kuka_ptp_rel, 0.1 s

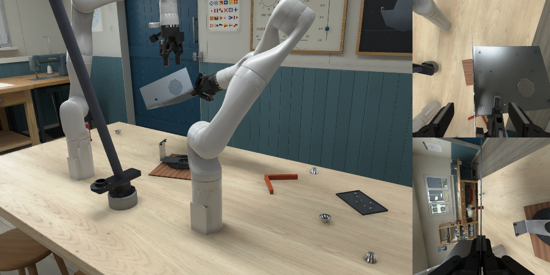R joints -31 40 -62 108 -49 39 21, 443 17 328, -4 92 -39, -1 -39 -92, 0. L joints 54 13 23 66 -7 101 -134, 379 80 452, 0 -3 -100, 98 21 -1, 85. Camera -679 -907 599, 75 58 -31, 61 -79 -2

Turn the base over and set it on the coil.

R: PTP_REL {A1 1.14, A2 -3.68, A3 2.85, A4 -2.08, A5 3.46, A6 3.64, A7 -5.01}
R: GRIP(0.2)
L: GRIP(85.4)
